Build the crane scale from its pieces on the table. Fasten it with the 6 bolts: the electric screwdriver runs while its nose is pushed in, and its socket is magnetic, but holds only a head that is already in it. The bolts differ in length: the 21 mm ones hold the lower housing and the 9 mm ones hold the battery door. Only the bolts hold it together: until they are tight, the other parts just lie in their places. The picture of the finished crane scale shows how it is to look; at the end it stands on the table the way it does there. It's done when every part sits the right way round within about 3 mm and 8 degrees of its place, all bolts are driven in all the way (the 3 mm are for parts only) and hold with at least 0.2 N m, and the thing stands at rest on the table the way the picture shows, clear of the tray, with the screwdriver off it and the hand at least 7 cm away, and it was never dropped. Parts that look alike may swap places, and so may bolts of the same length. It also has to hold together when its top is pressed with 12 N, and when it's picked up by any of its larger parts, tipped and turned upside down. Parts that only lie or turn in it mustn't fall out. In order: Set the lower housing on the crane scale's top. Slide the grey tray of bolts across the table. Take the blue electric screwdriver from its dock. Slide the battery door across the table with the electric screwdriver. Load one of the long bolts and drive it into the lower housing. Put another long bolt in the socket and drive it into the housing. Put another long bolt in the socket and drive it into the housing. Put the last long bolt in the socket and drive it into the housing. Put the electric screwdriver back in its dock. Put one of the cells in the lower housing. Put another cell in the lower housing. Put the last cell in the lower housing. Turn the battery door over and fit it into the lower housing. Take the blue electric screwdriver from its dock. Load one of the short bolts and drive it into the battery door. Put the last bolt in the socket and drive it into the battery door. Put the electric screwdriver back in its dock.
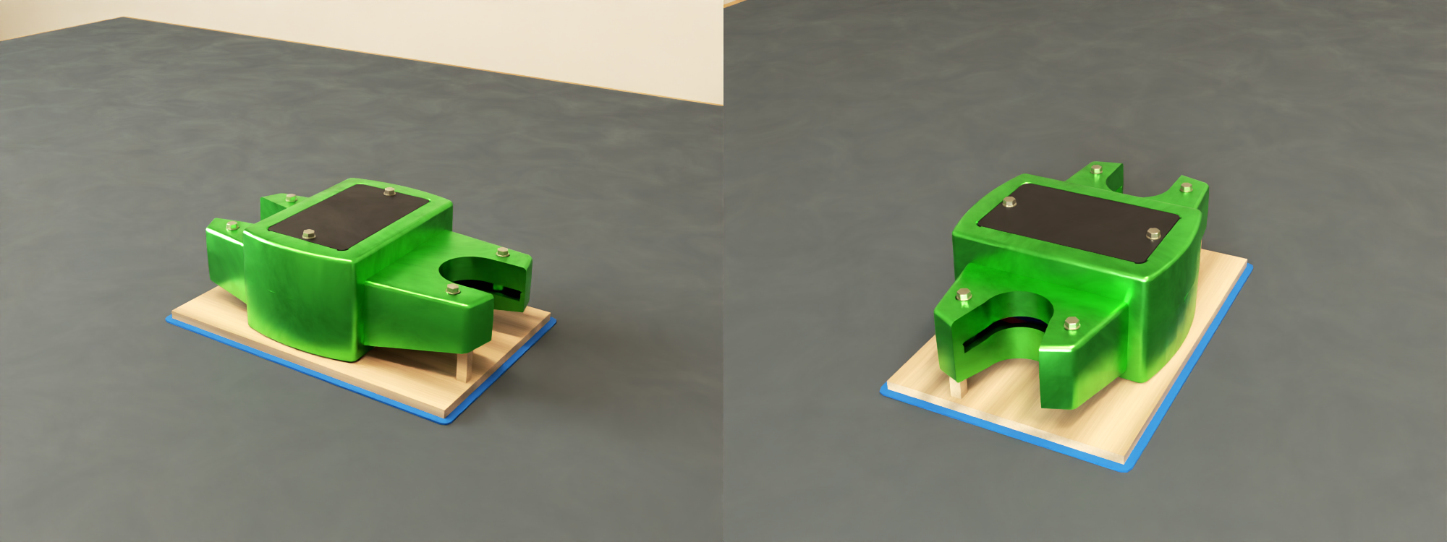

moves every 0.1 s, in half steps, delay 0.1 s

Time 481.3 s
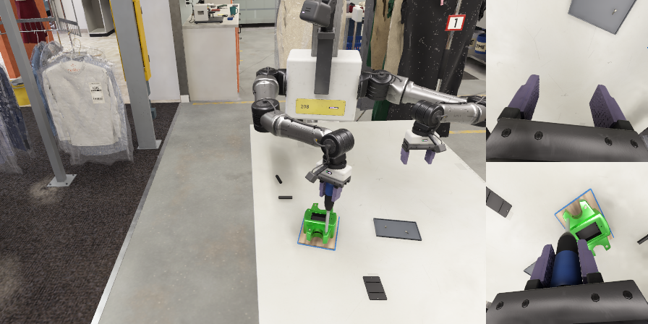C531 R562671482494600495425499566031e518629550 L648667526500600500400500503074e717638567

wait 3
R500500500
R500504500
R500508502
R500512502
hold
R500508502
hold
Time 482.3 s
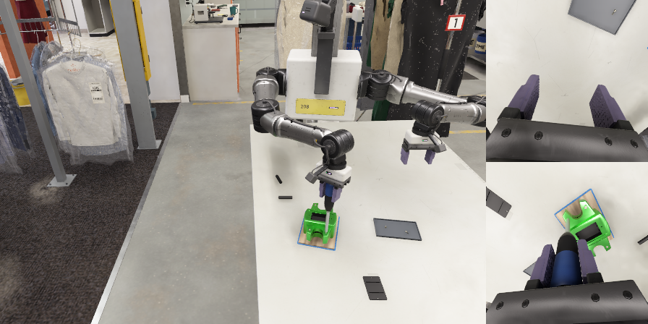C531 R562671482494600495425499566031e518629550 L648667526500600500400500503074e717638567

hold
hold
hold
hold
Re502532500
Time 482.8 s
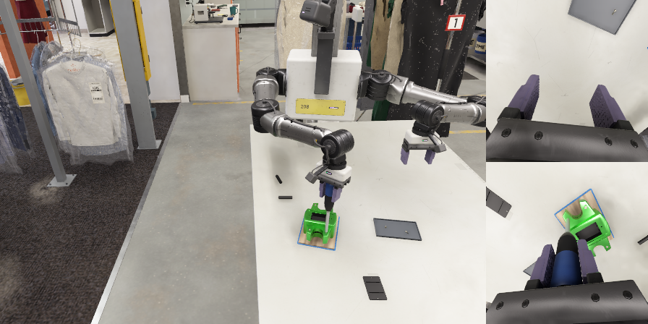C531 R562671482494600495425499566031e518629550 L648667526500600500400500503074e717638567

R500508504 Le500500500
hold
R498506502
hold
R500508502
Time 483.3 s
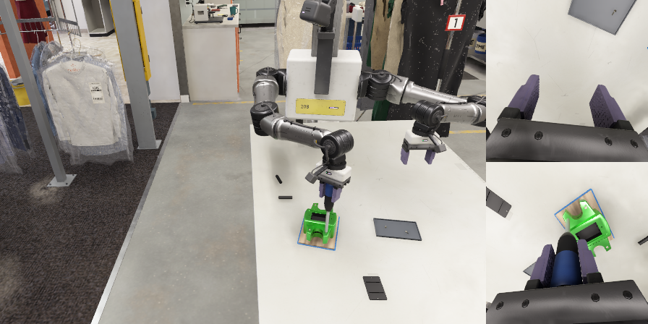C531 R562671482495600495425499566031e518632551 L648667526500600500400500503074e717638567

hold
R500510502
hold
hold
hold
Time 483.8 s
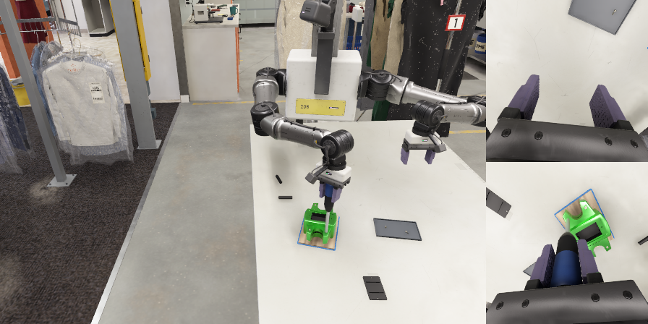C531 R562672482494600495425499566031e518632551 L648667526500600500400500503074e717638567

hold
R500510502
hold
hold
hold
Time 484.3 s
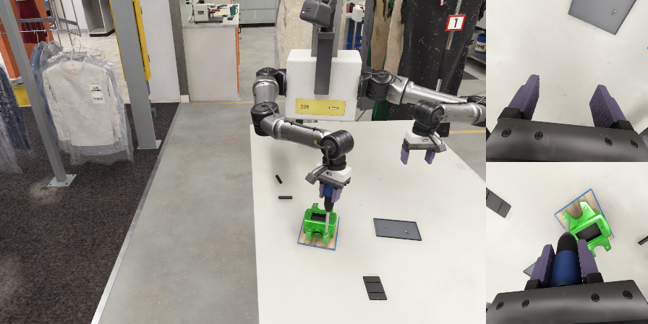C531 R562672482494600495425499566031e518632551 L648667526500600500400500503074e717638567

R500510502
hold
hold
hold
hold
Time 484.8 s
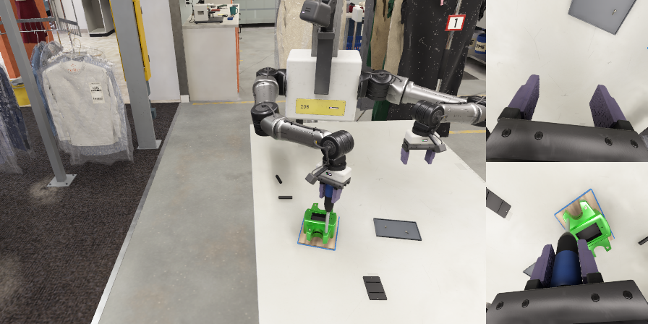C531 R562672482494600495425499566031e518632551 L648667526500600500400500503074e717638567

R500510502
hold
hold
hold
R500510504
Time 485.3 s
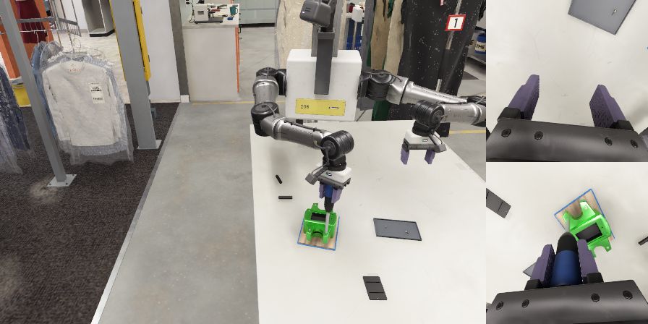C531 R562672482494600495425499566031e518632551 L648667526500600500400500503074e717638567

hold
hold
hold
R500510502
hold
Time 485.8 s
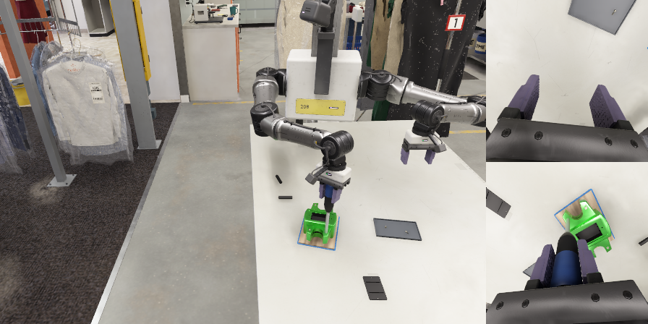C531 R562672482494600495425499566031e518632551 L648667526500600500400500503074e717638567

hold
hold
R500510502
hold
hold
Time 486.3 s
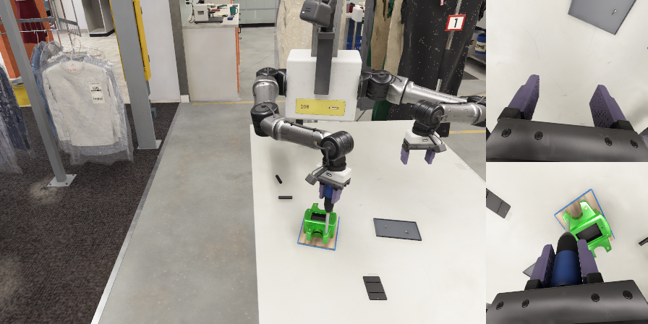C531 R562673482494600495425499566031e518632551 L648667526500600500400500503074e717638567

hold
R500510502
hold
hold
hold
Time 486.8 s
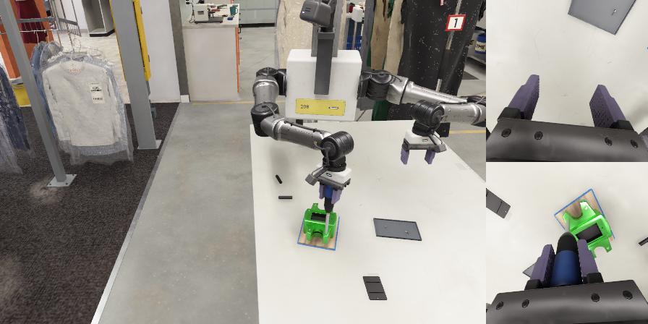C531 R562673482494600495425499566031e518633551 L648667526500600500400500503074e717638567

R498510502
hold
hold
hold
hold
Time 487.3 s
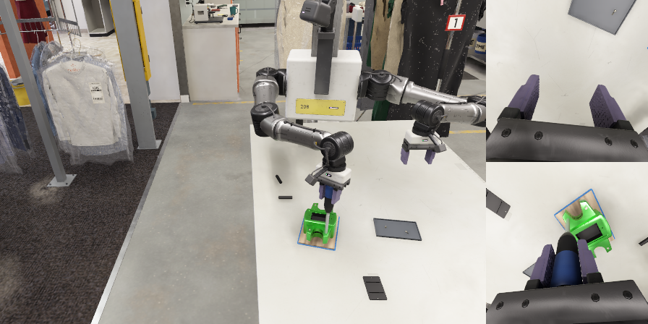C531 R562673482494600495425499566031e518633551 L648667526500600500400500503074e717638567

hold
hold
hold
hold
hold
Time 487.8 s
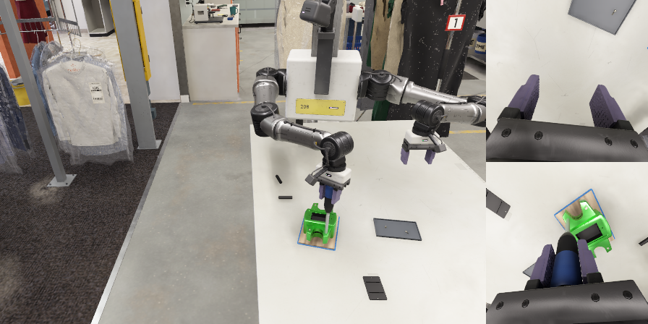C531 R562673482494600495425499566031e518633551 L648667526500600500400500503074e717638567

hold
hold
hold
hold
hold
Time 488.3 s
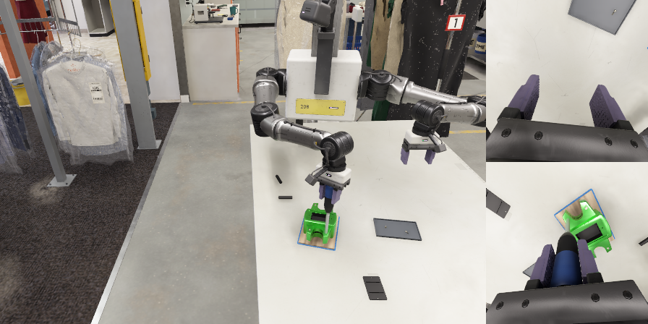C531 R562673482494600495425499566031e518633551 L648667526500600500400500503074e717638567

hold
hold
hold
hold
hold
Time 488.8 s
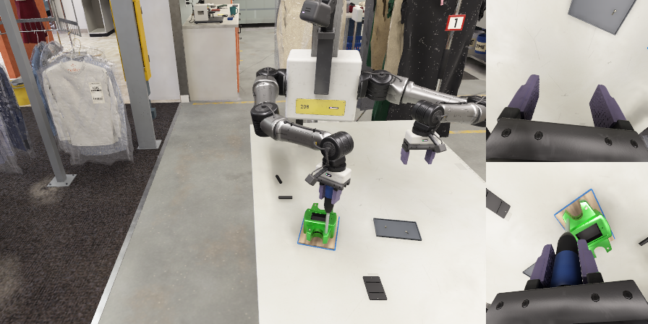C531 R562673482494600495425499566031e518633551 L648667526500600500400500503074e717638567

hold
hold
hold
hold
hold
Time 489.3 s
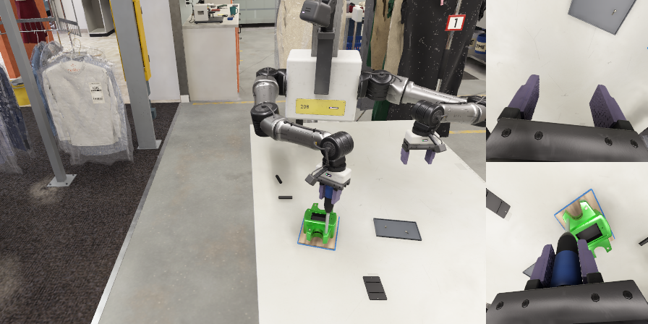C531 R562673482494600495425499566031e518633551 L648667526500600500400500503074e717638567

hold
hold
hold
hold
hold
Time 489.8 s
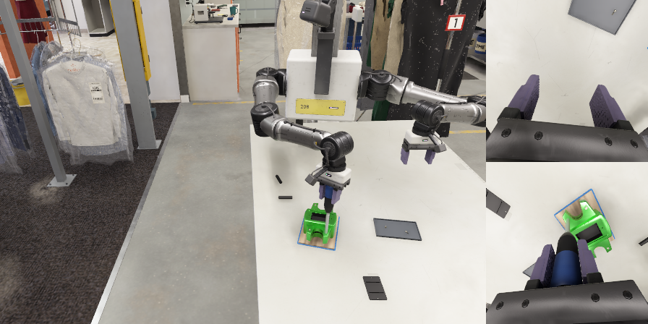C531 R562673482494600495425499566031e518633551 L648667526500600500400500503074e717638567

hold
hold
hold
hold
hold
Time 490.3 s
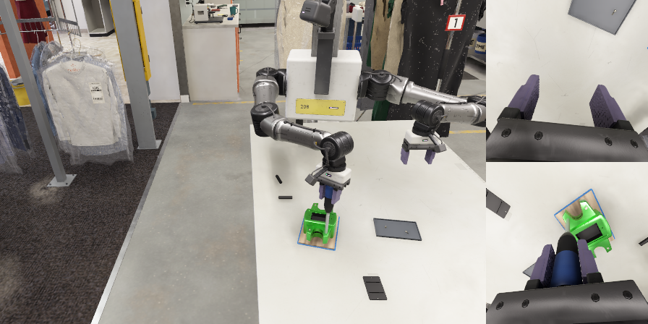C531 R562673482494600495425499566031e518633551 L648667526500600500400500503074e717638567

hold
R500504502
R500494502
R500480502
R500464502
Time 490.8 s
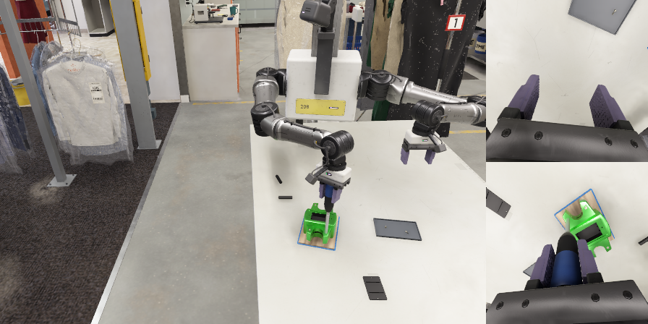C531 R562672482494600495425499566031e518632551 L648667526500600500400500503074e717638567

R500444506502504500500
R498436516500512500500
R494440536500526500500
R489456564500546500500
R487470584500560500500e426492513
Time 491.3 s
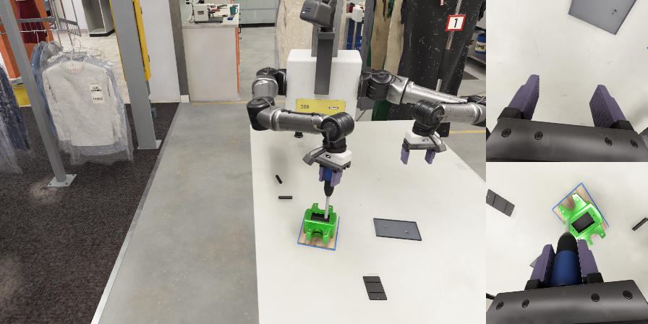C531 R562658488494600496435499576031e515627551 L648667526500600500400500503074e717638567

R487480592502566500500e422470517
R487480592502568500500e428448521 Le500502500
R485482594502568498500e434446525
R483484596502568498500e440452527 Le498514496
R487476594502568500500e446446529
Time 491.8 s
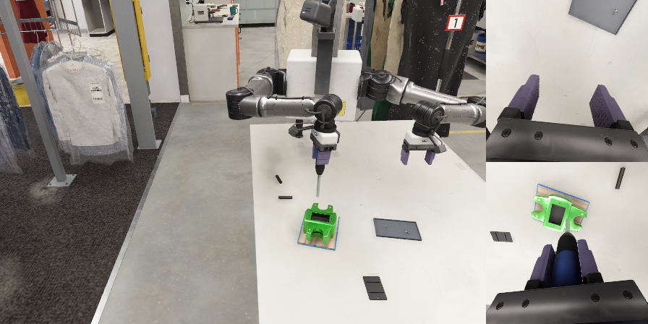C531 R559653512493600500489500599031e496619556 L648668526500600500400500503074e717639567

R491480578502558500500e460434530
R495490552502538500500e476424528
R502494536502522500500e502384536
R498492526502518500500e525346550
R494492520500518500500e533360554
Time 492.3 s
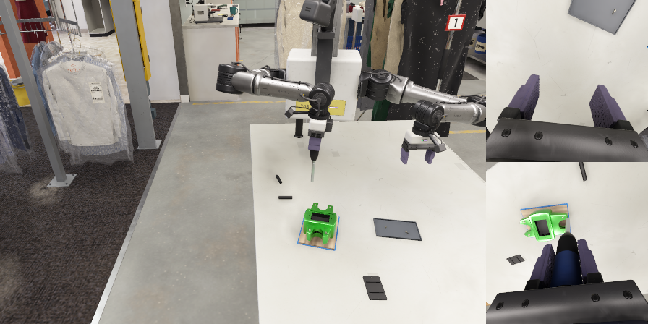C531 R558650528493600503526499596031e488599563 L648667526500600500400500503074e717638567

R490490516498516498500e526406542
hold
R498496502
hold
hold
hold
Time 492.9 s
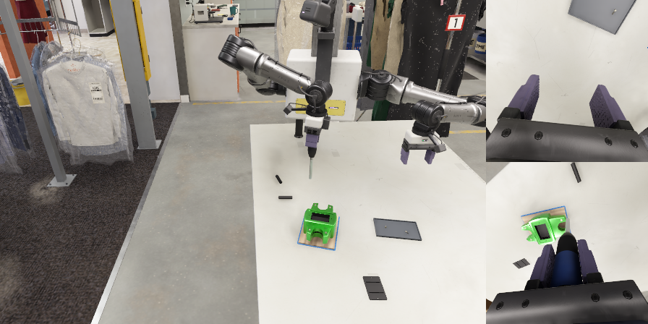C531 R557649531494600503535499594031e493578572 L648667526500600500400500503074e717638567

B500499502
B500498505
B501496511
B501494517
B502491523
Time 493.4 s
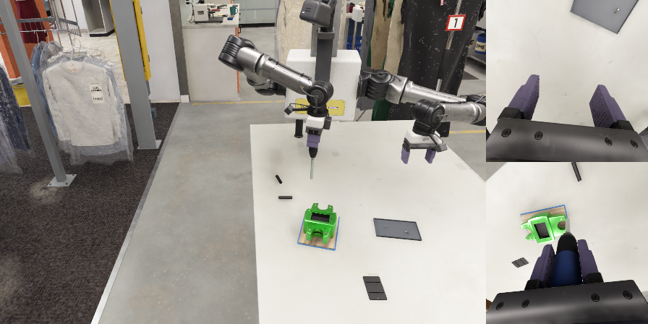C531 R558649530494600503532499595031e493578570 L649667527500600500400500501074e718638569

B502488529
B502486535
B502483540
B502480544
B502477549
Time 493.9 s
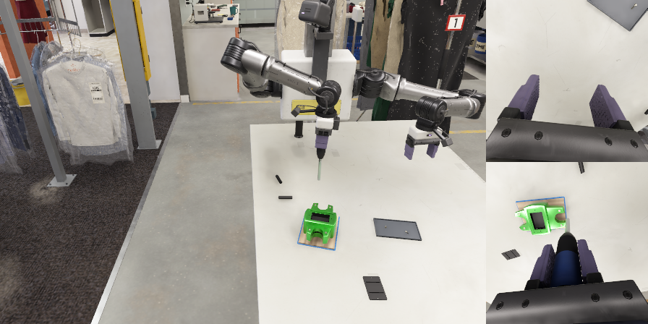C531 R564649528494600502521499598031e495578561 L656667536500600500401500489074e719638584

B501474554
B500471559
B499467564
B497464568
B495461571
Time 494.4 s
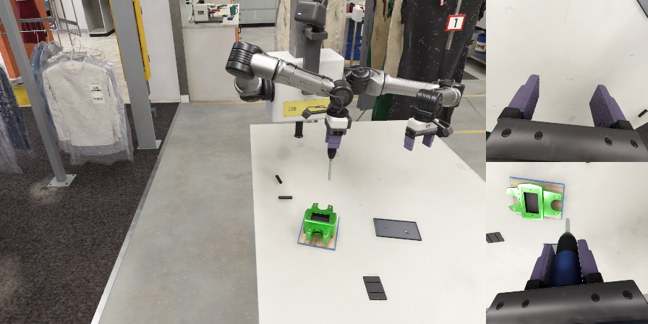C531 R574649528493600501499499600031e499578545 L661667555500600500405500468074e713638614

B492458574
B489455577
B486452580
B482451583
B478450585
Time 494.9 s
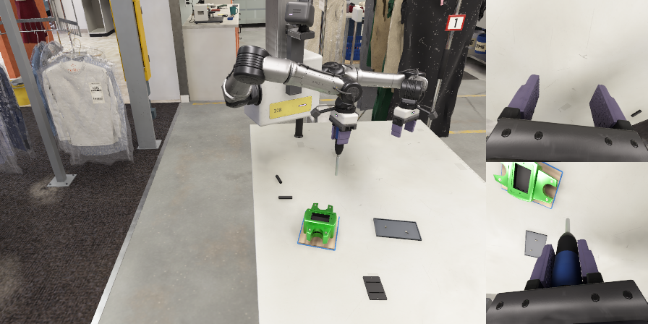C531 R581649536493600499472499596031e505578532 L657667586500600500418500443074e692638656

B475450586
B471450587
B467451588
B463453589
B460455589
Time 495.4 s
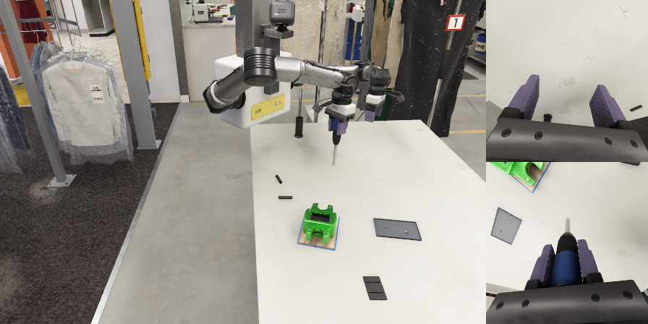C531 R582649555494600497443499582031e511578526 L638667627500600500440500420074e650638703

B458458589
B456462588
B454466587
B453469585
B454473584
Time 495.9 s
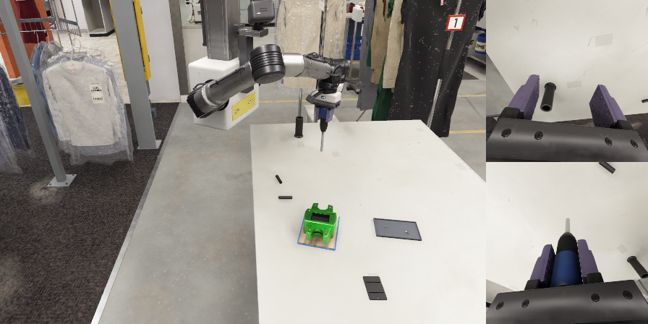C531 R575649584495600495420499560031e517578533 L606667670500600500469500405074e592638745

B455478582
B456482579
B458485576
B460488573
B462492570
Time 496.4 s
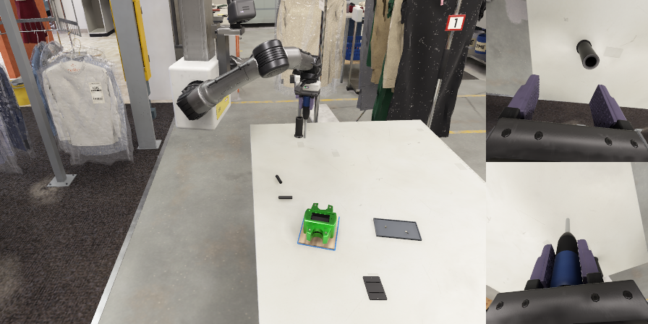C531 R562649615497600494406499534031e522578549 L567667706500600500498500400074e531638773

B466495566
B469496562
B472498557
B475500552
B479500548
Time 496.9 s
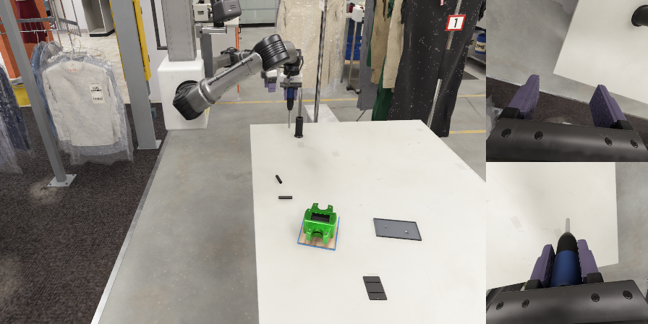C531 R549649641498600493401499512031e524578568 L532667731500600500520500402074e481638788

B482500543
B484501537
B487502531
B490502526
B492501521
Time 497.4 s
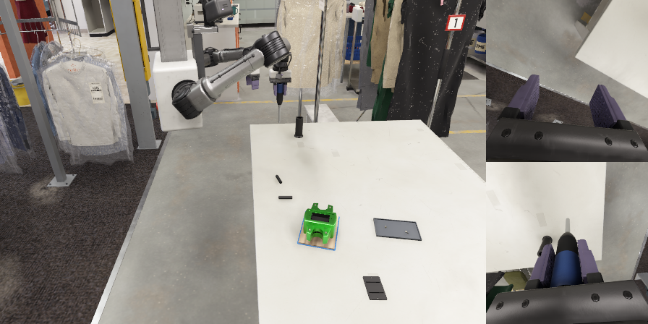C531 R539649657499600493400499498031e525578582 L510667744500600500534500406074e449638793

B494501515
B497501509
hold
hold
hold
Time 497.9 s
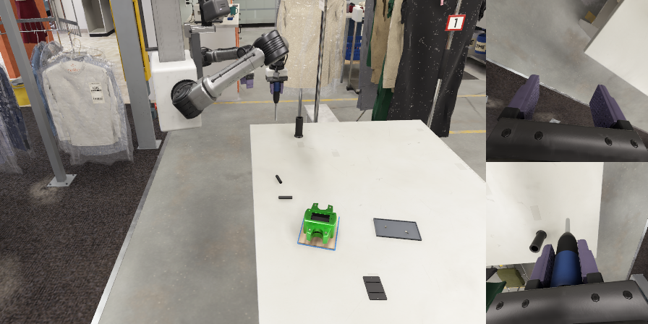C531 R537649661499600493400499494031e525578587 L504667747500600500538500407074e439638794

hold
hold
hold
hold
hold
hold
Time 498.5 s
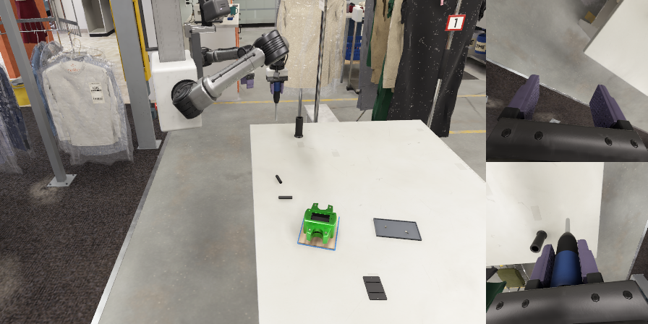C531 R537649661499600493400499494031e525578587 L504667747500600500538500407074e439638794

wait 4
R504498502
R520498516
R538498532
R554498547
R563496553
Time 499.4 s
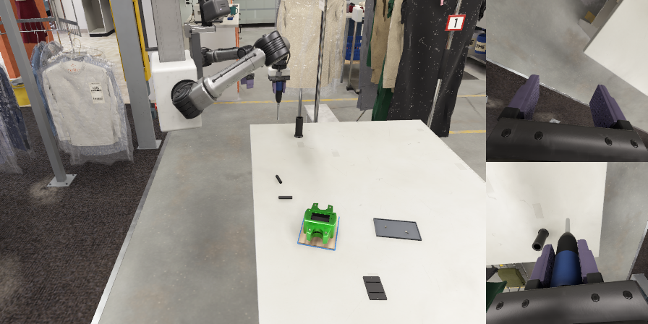C531 R541649664499600493400499494031e526580590 L504667747500600500538500407074e439638794

R567496557
R569496557
R567496557e501530574
R567498555
R565502553
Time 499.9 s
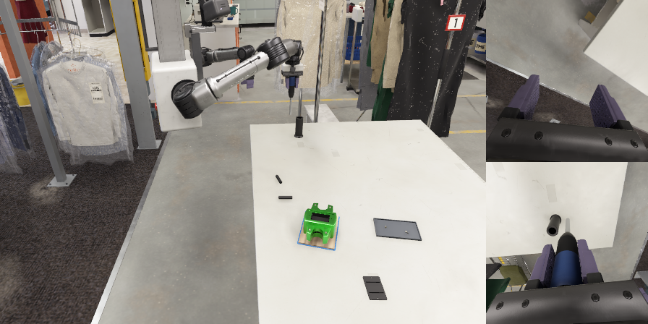C531 R558648679499600493400498494031e528589607 L504667747500600500538500407074e439638794

R557510549
R536524532
R514534512
R504526500
hold
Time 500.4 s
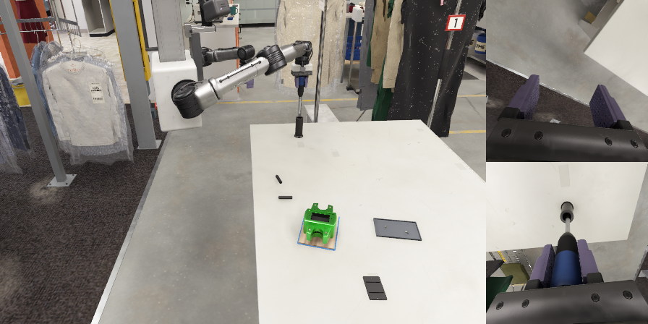C531 R570653688499600493400499494031e528599621 L504667747500600500538500407074e439638794

hold
hold
hold
hold
hold
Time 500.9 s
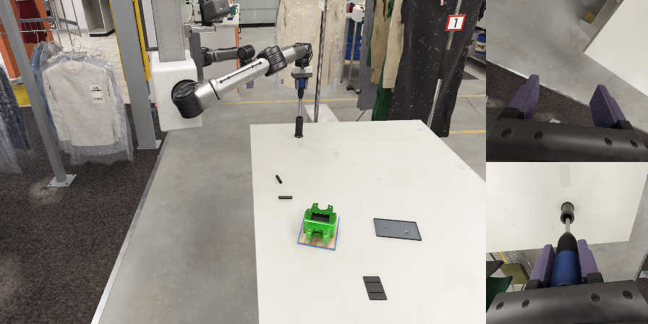C531 R570654688499600493400499494031e528600621 L504667747500600500538500407074e439638794

hold
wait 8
R500504500
R502524502
R504546504
R502558502e504526510
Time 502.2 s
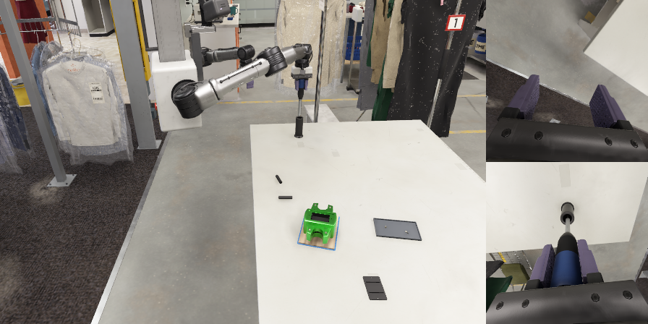C531 R570656688499600493400499494031e529601621 L504667747500600500538500407074e439638794

R500560500
R500558500
R502552500
R502544500
R500536500
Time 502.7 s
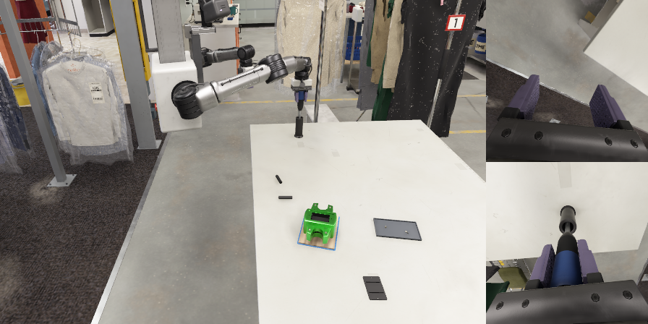C531 R570672689499600493400499494031e530609622 L504667747500600500538500407074e439639794

R500534500
R500528500
R500514500
hold
hold
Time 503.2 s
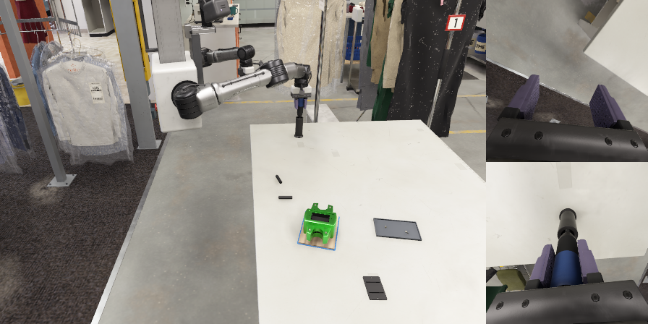C531 R570680689499600493400499494031e531613623 L504667747500600500538500407074e439639794

R500498500
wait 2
R502500500
R502502500
R500504500
R500504500
R500504500
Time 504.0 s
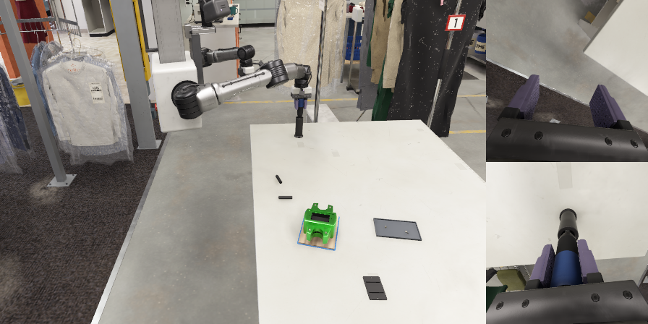C531 R570681689499600493400499494031e531614623 L504667747500600500538500407074e439639794

R500504500
R500504500
R500504500
hold
R502502500
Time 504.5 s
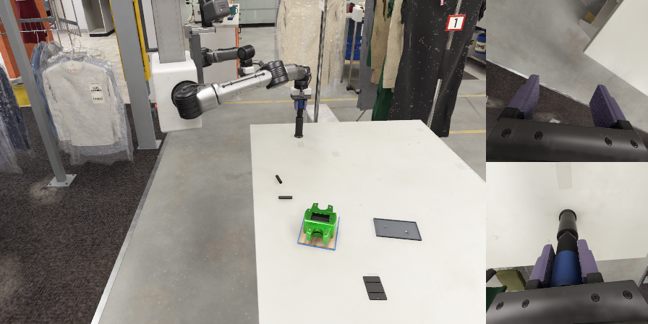C531 R570682689499600493400499494031e531615623 L504667747500600500538500407074e439639794

R502504500
R500504500
R500504498
R500504498
R500504500498500500500
